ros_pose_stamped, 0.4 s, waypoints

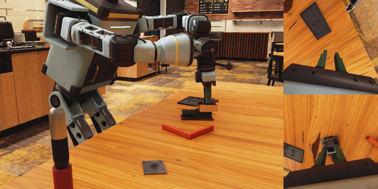R 625 -81 85, 2 18 -98, 44 -88 -15, 29. L 485 268 153, 0 -1 -100, -67 74 -1, 25. Base. Camera 919 -1163 369, -47 85 -24, 88 48 -1
right_pose: {position: {x: 0.6252, y: -0.0812, z: 0.0848}, orientation: {x: -0.970, y: -0.224, z: -0.033, w: 0.087}}
right_gripper: {position: 0.0294}
left_pose: {position: {x: 0.4852, y: 0.2678, z: 0.1533}, orientation: {x: 0.360, y: -0.933, z: 0.003, w: 0.001}}
left_gripper: {position: 0.0245}
base: {forward: 0.0000, left: 0.0000, turn_left: 0.000}

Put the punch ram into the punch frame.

right_pose: {position: {x: 0.6275, y: -0.0811, z: 0.0833}, orientation: {x: -0.973, y: -0.224, z: -0.025, w: 0.049}}
right_gripper: {position: 0.0000}
left_pose: {position: {x: 0.4855, y: 0.2678, z: 0.1533}, orientation: {x: 0.360, y: -0.933, z: 0.003, w: 0.001}}
base: {forward: 0.0001, left: -0.0002, turn_left: 0.000}
